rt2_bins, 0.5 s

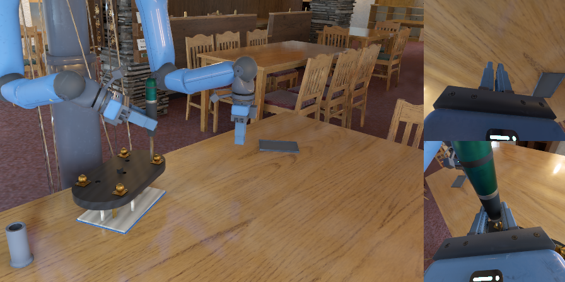R 418 41 223, 38 80 -46, 90 -43 1, 30. L 439 339 117, 1 -1 -100, -64 77 -1, 11. Base. Camera 1291 -403 573, -74 55 -38, 58 81 3

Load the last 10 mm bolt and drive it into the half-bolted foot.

0 128 128 128 128 128 128 254 128 128 128 128 128 128 226 128 128 128
